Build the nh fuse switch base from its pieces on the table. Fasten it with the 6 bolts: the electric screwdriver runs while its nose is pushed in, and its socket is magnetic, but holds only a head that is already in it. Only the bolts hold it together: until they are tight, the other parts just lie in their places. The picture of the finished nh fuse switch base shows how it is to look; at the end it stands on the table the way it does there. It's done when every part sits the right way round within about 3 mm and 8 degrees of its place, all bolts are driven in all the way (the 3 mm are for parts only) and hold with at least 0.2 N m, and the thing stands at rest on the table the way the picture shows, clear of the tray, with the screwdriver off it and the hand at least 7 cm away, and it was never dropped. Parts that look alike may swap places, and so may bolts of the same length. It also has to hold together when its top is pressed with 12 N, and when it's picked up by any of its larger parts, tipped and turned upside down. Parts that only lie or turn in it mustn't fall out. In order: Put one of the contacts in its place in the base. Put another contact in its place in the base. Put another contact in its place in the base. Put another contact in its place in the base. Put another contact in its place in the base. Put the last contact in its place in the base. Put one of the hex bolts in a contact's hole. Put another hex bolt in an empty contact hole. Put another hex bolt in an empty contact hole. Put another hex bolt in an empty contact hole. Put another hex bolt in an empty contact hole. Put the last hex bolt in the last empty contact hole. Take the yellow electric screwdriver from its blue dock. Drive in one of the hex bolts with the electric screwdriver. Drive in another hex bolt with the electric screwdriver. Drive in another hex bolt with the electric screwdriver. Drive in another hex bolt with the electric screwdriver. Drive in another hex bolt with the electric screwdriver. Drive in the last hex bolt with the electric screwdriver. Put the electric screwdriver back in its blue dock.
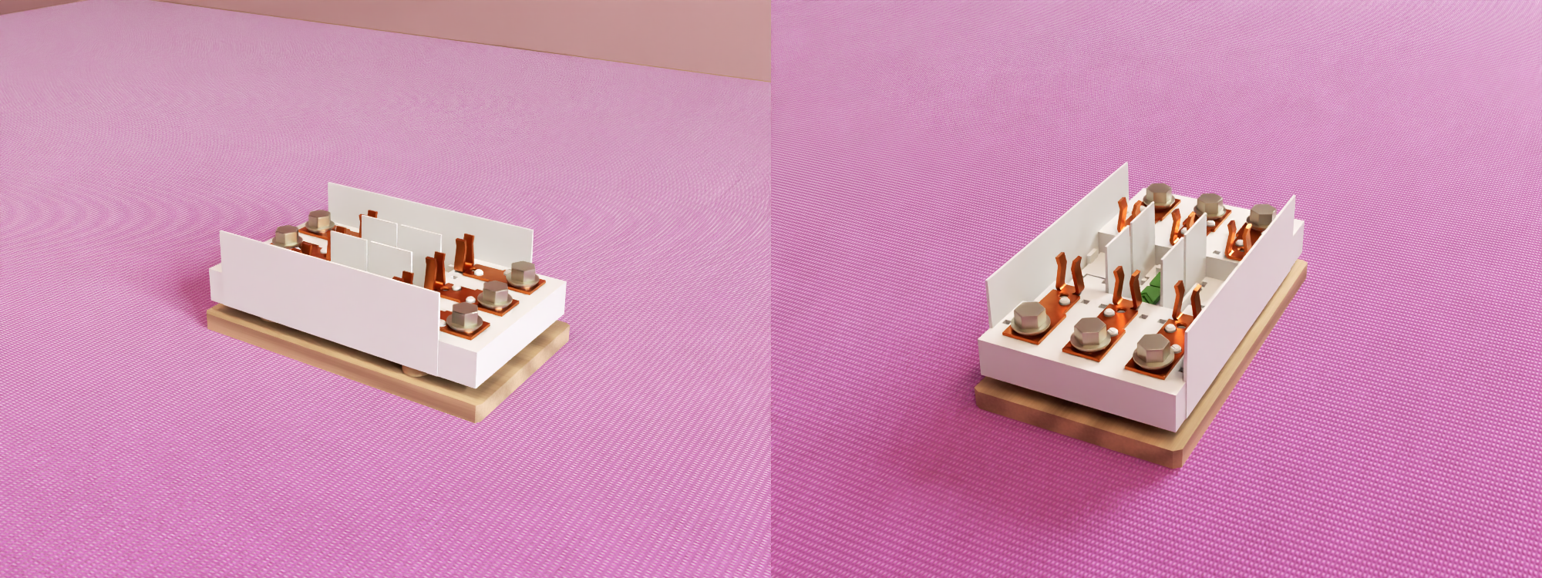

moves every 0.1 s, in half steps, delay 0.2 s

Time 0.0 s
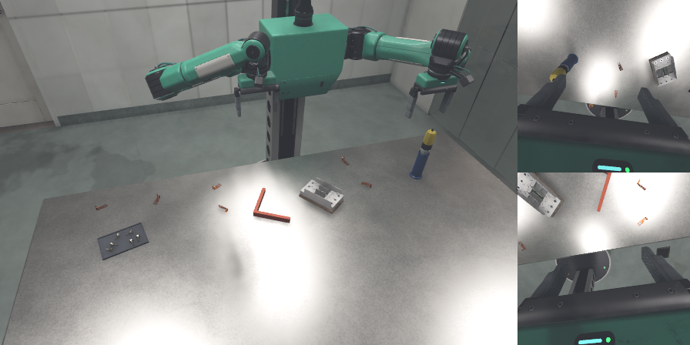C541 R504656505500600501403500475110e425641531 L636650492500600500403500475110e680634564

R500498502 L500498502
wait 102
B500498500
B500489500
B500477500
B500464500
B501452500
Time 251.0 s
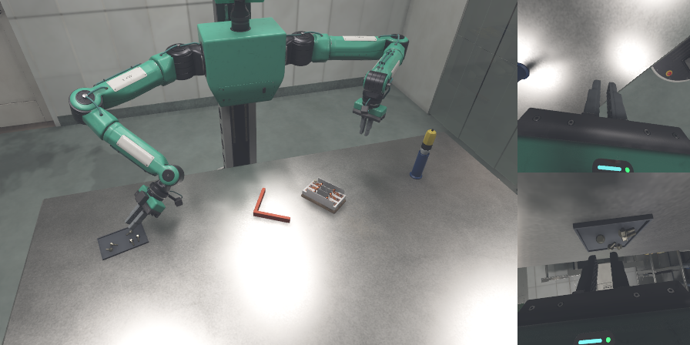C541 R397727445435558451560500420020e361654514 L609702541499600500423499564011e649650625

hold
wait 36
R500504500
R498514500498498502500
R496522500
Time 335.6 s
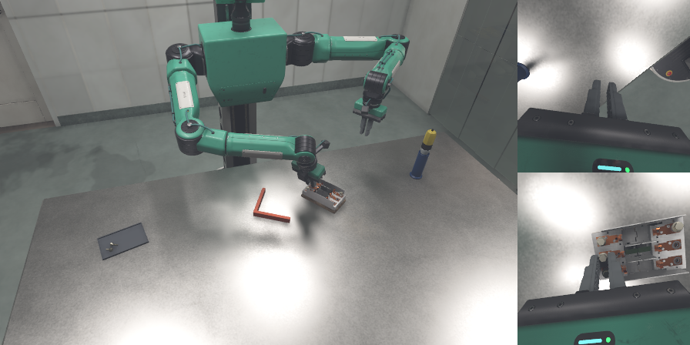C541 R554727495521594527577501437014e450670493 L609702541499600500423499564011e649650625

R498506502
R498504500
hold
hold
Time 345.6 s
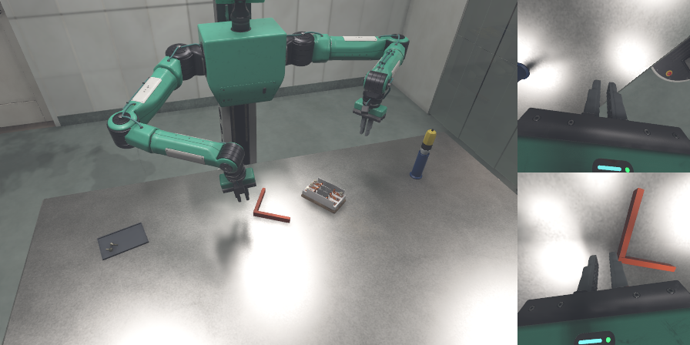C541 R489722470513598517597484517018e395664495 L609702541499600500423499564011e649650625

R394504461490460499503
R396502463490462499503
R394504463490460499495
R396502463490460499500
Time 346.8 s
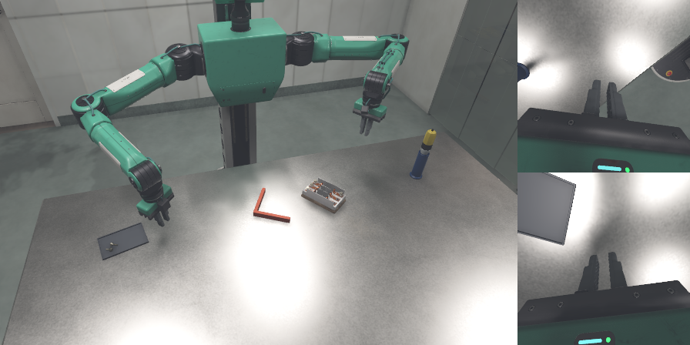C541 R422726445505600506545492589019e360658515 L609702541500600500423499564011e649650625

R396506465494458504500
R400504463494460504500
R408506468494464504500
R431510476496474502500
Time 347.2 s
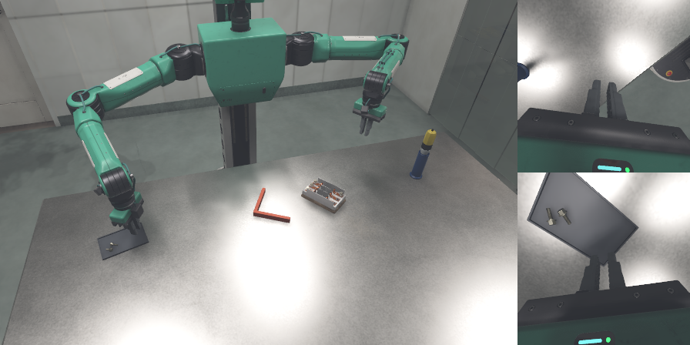C541 R403727438502600503520497598013e357657518 L609702541499600500423499564011e649650625

R459516487498484502500
R484514495
hold
R500498502498500500500
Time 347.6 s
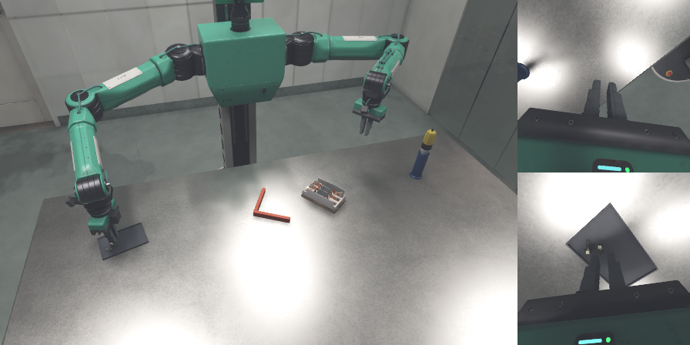C541 R388729433501600501501499600013e356658519 L609702541500600500423499564011e649650625

R500498502
hold
hold
hold
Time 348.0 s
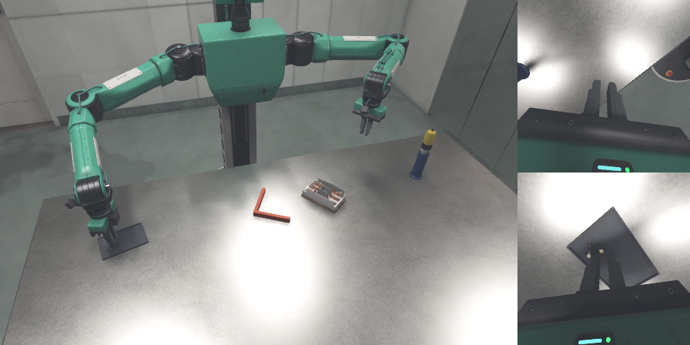C541 R387730433501600500500500600013e356658519 L609702541500600500423499564011e649650625

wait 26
R502500502500500500503
R506508500
R510518501500500500497
R512522501
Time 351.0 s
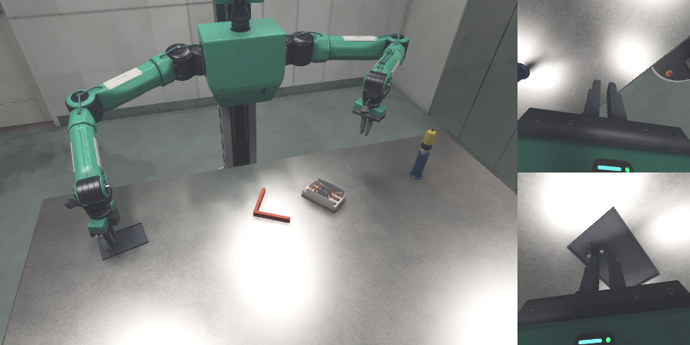C541 R388731433501600500500500600016e356658519 L609702541500600500423499564011e649650625

R510520501
R506514500
R504508500
hold
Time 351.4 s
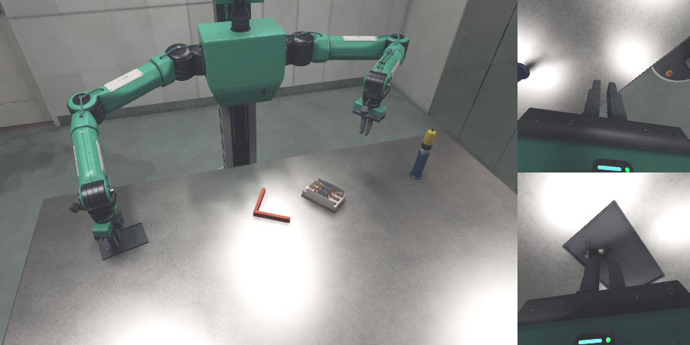C541 R390735432501600500500500600013e358660518 L609702541500600500423499564011e649650625

R500500502500500500503
R500498502500500500497
R500498502500500500497
R500498502500500500497
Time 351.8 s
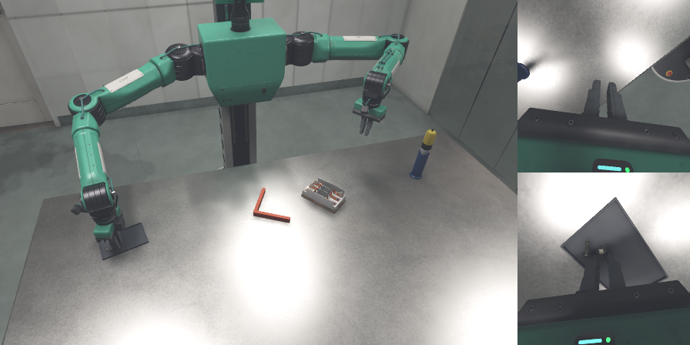C541 R390736432501600500500500600016e358661518 L609702541500600500423499564011e649650625

R500498502
R500498502500500500497
hold
hold
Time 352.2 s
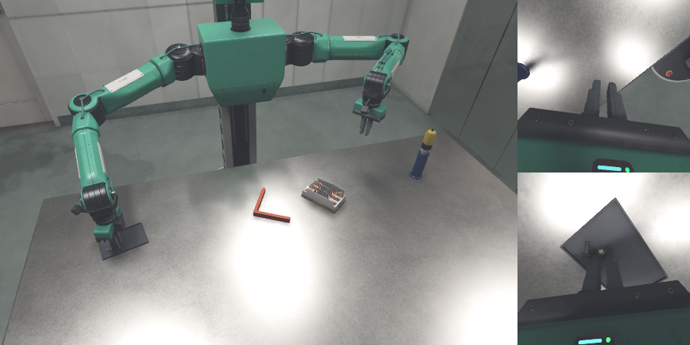C541 R390736432501600500500500600005e358661518 L609702541500600500423499564011e649650625

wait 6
R502494502
R502490504
R505492510
R507496516
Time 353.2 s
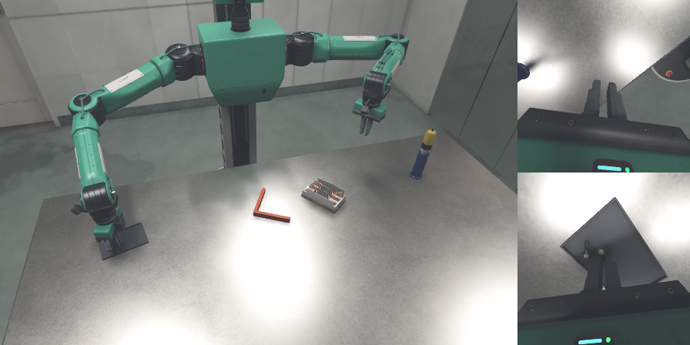C541 R390736432501600500500500600005e358660518 L609702541500600500423499564011e649650625

R507500514
R504504506
R502504502
hold
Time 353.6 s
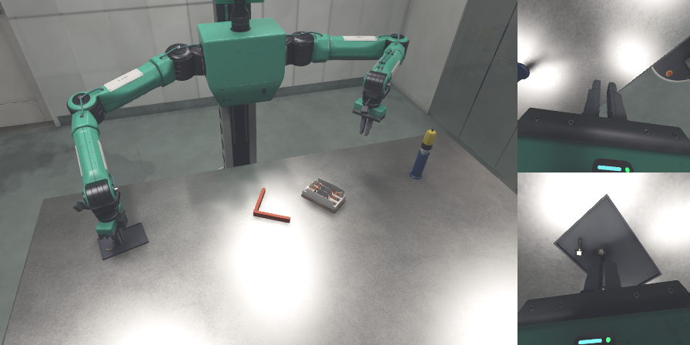C541 R392736435500600500500500600005e357660519 L609702541500600500423499564011e649650625

hold
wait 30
R500498502500500500514
R500498502500500500506
hold
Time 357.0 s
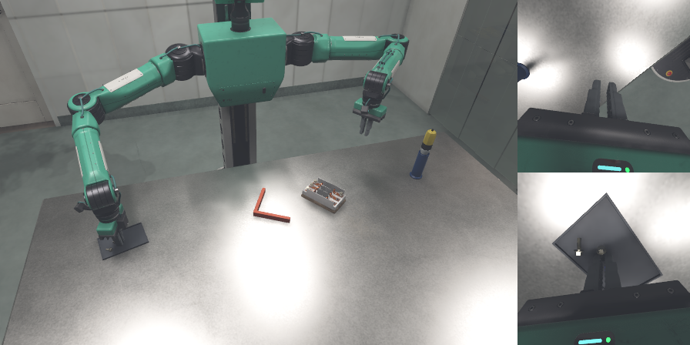C541 R392736434501600500500500600005e357660519 L609702541500600500423499564011e649650625

hold
R500496502
R500492502
R500484502
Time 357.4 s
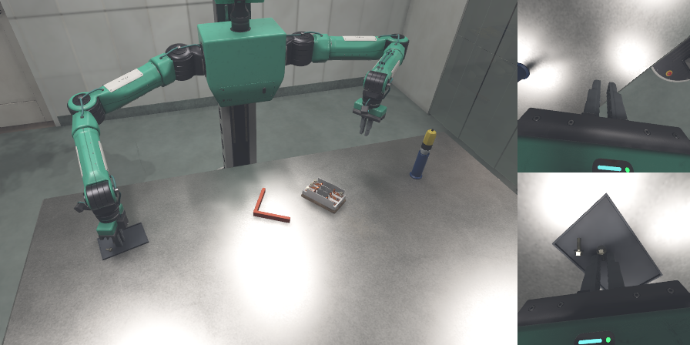C541 R392736435501600500500500600011e357660519 L609702541500600500423499564011e649650625

R500474502498500498500
R498468502499500492505
R496468502499500480500
R492474501500500466500
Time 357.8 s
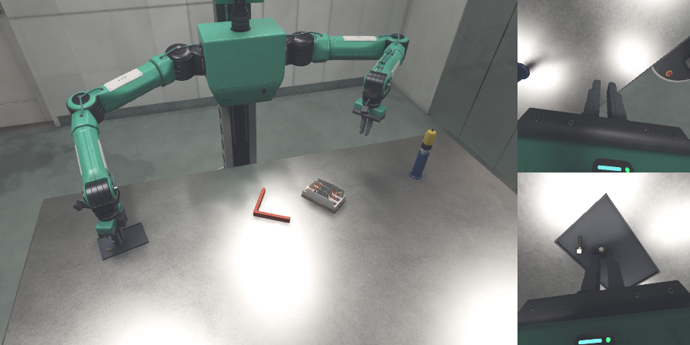C541 R392733435502600500500500600013e356659520 L609702541500600500423499564011e649650625

R490480501501500452500
R488484503500500442500
R488486503500500438500
R488490501500500438504
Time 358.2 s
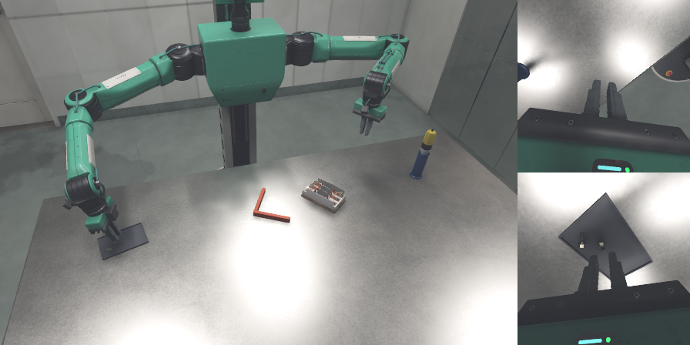C541 R391728435524597500500500600016e353659523 L609702541499600500423499564011e649650625

R490494501500500442500
R492500501499500454500
R496506502498500470500
R500508502499500484500
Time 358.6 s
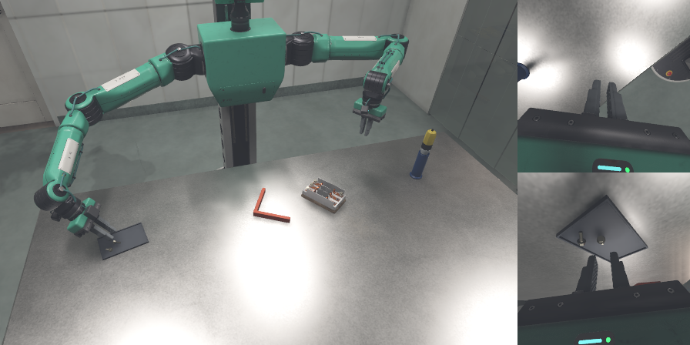C541 R388726435566575500500500600020e352666526 L609702541500600500423499564011e649650625

hold
R502500502
hold
hold
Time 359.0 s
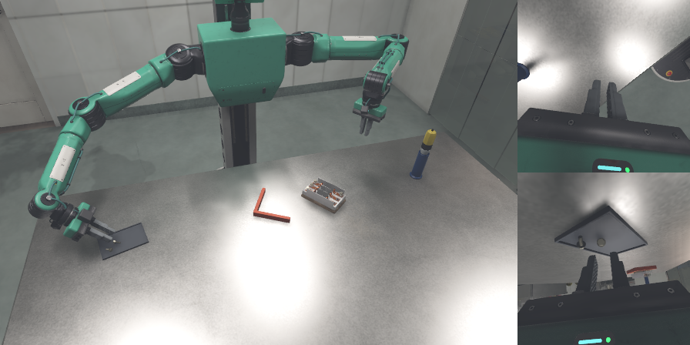C541 R387728435574568500500500600020e353668525 L609702541500600500423499564011e649650625

R500498502
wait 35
R502502502
R504510502
R504516502
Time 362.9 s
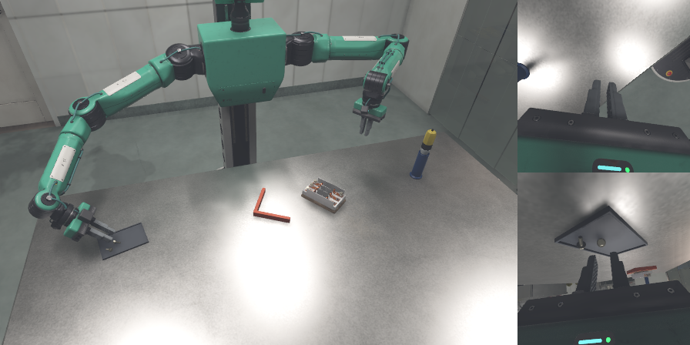C541 R387728435573568500500500600020e353668525 L609702541500600500423499564011e649650625

R506520502
R506520500
R506518500502498500503
R502510502
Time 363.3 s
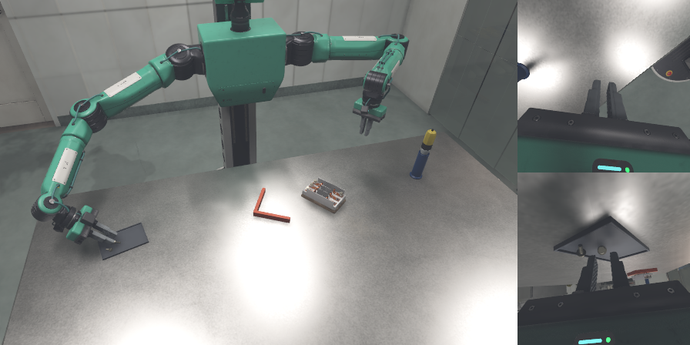C541 R388733435573568500500500600020e354670525 L609702541500600500423499564011e649650625

R502506502500500502495
hold
hold
R500498502500500500495
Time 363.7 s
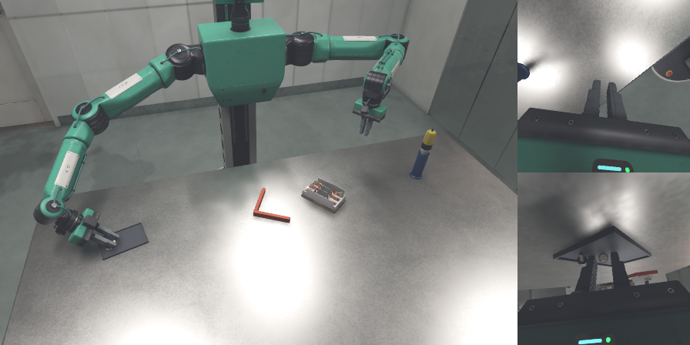C541 R389735434573568501499500600018e355671524 L609702541500600500423499564011e649650625

hold
R500498502500500500495
hold
hold
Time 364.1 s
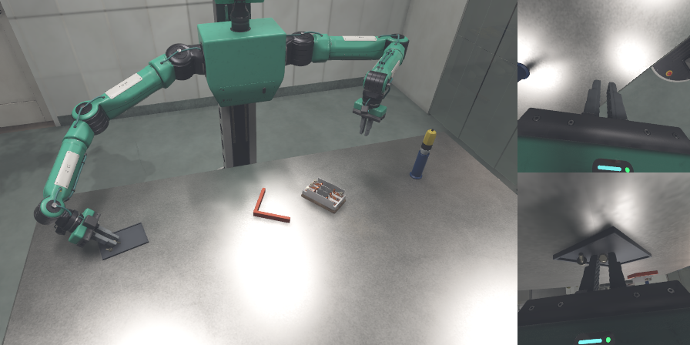C541 R389735434573568501499500600014e355671524 L609702541500600500423499564011e649650625

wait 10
R502496502
R502492502
R502484502
R502474502
R512466505504502500500e492480501
R539464511512508503500
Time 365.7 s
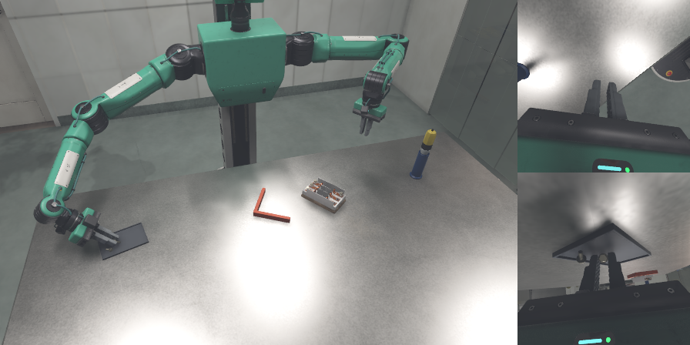C541 R389733435573568501499499600014e355671524 L609702541500600500423499564011e649650625

R569468519520514505500
R591476524526520508500
R600486527530524508500
R606492527532524508500
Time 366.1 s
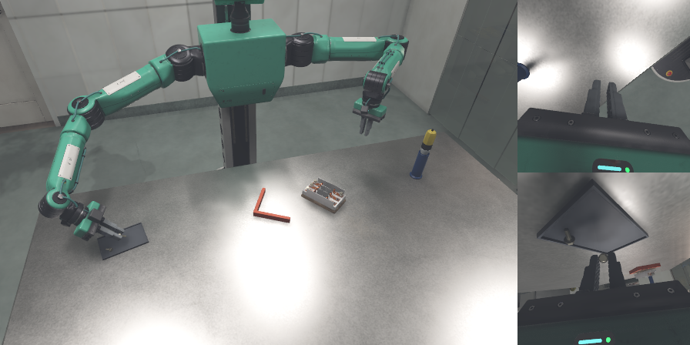C541 R397727436572570502505492600014e352666526 L609702541500600500423500564011e649650625

R606494527531524510500
R606494527531526510500
R608492527529526510500
R605492525529526510500e530492468
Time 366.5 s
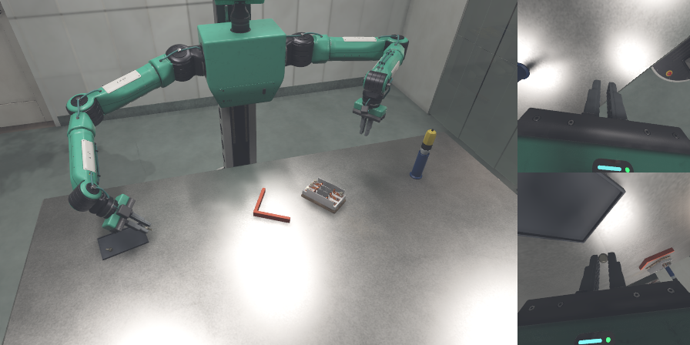C541 R418725441567574506523471593014e352665525 L609702541500600500423499564011e649650625

R605494525529526512500
R603494525529526512500
R604494527527526512500
R606490527527526512500
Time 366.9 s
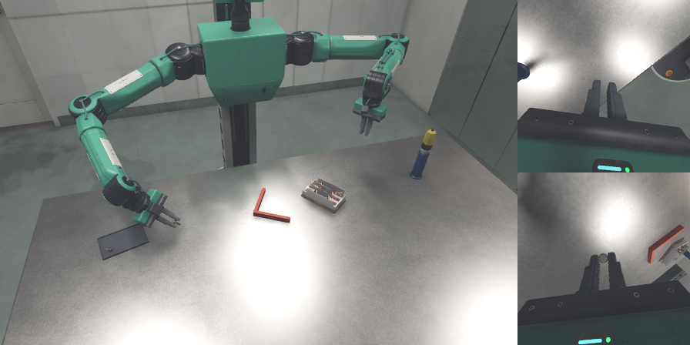C541 R440724446563577510542455578014e358663519 L609702541499600500423499564011e649649625

R606492529527528514500e555490451
R606494527527528514500
R609492525527528514500
R609492525525528514500
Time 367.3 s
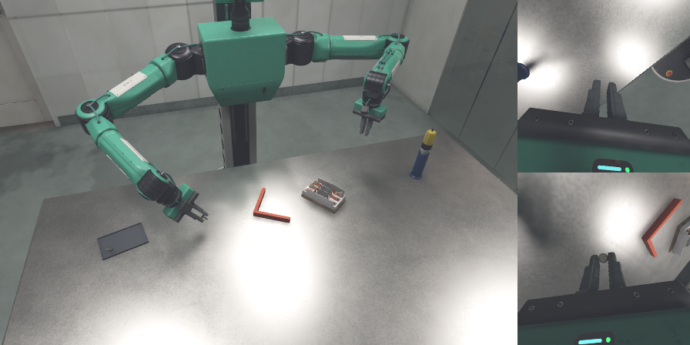C541 R465723452557581515563445555014e370662508 L609702541500600500423499564011e649649625

R605494525525528516500
R605494525525528516500
R605494525523528516500e587484458
R604492527523530516500 Le500502496
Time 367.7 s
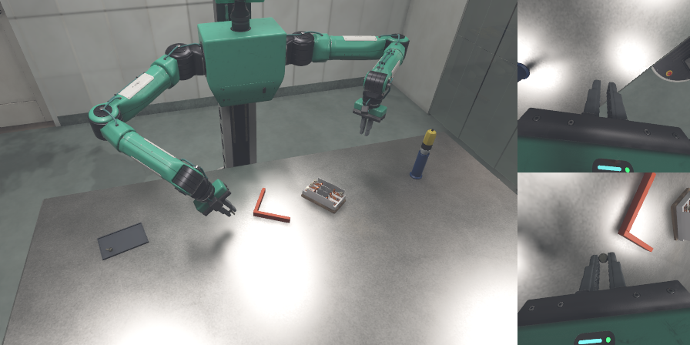C541 R485723457552583519576444534014e382661500 L609702541500600500423499564011e649649625

R605492525523530516500
R605490525523530516500
R600496527523528518500
R602492527521530517500
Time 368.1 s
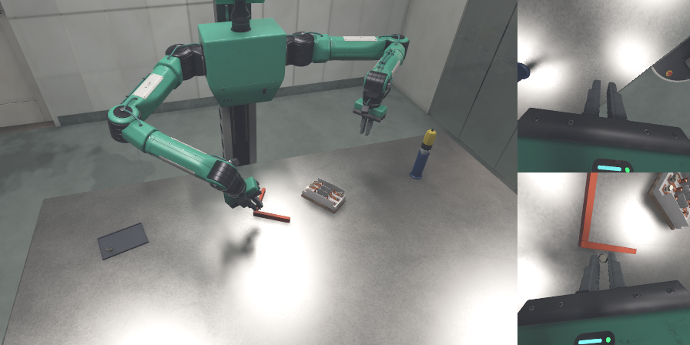C541 R508721462547585524586450507014e401657492 L609702541500600500423500564011e649649625

R604492527521530517500
R604490527521530517500
R602492527521530517500
R603492525519530519500
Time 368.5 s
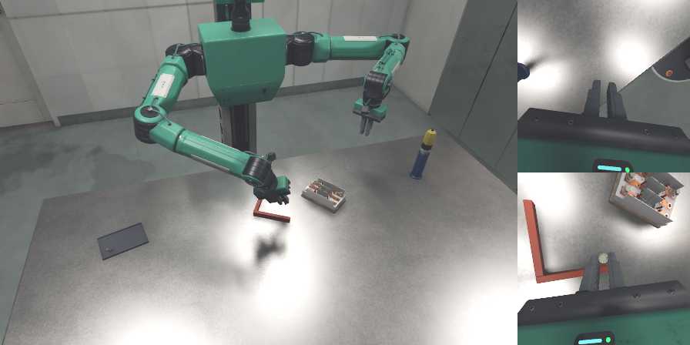C541 R530721467541587528591463481014e423655488 L609702541499600500423499564011e649649625

R605492525519530519500
R604492527517530519500
R600494529517528519500
R595502526515526517500
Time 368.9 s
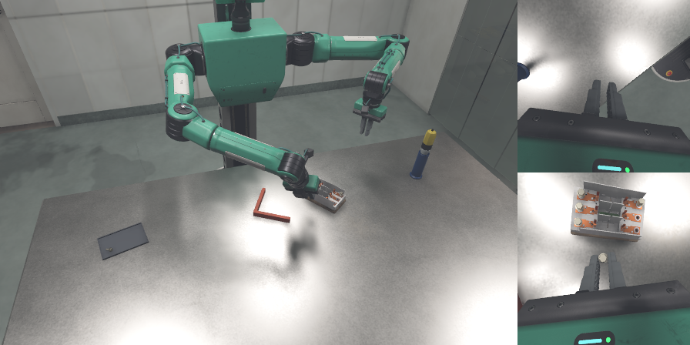C541 R552719472536587533588480457014e448654490 L609702541499600500423499564011e649649625

R581510523513524515500
R549520515507516510500
R518522505
R502514502500502500500
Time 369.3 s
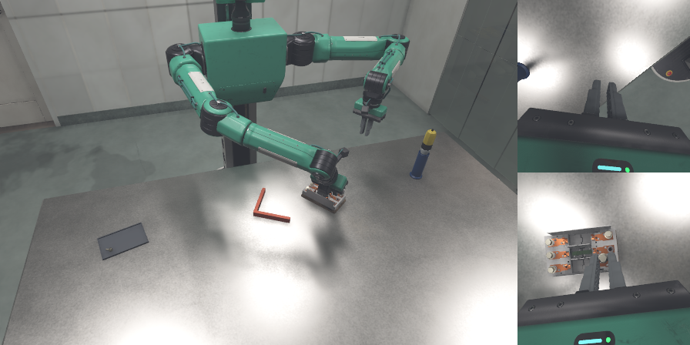C541 R574720478530588537579499438014e477656501 L609702541499600500423499564011e649649625

hold
hold
hold
R496498502
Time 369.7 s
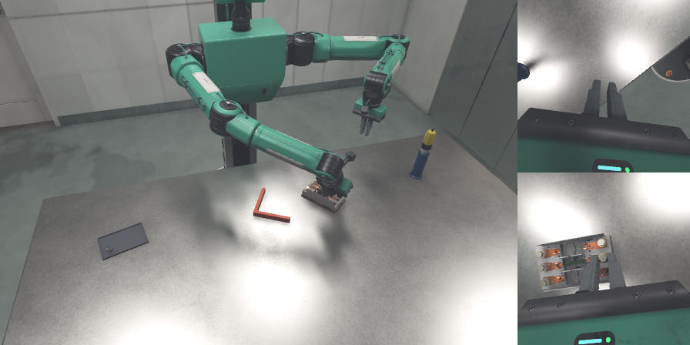C541 R575723478530588537577500437014e478658502 L609702541499600500423499564011e649649625

hold
hold
hold
hold
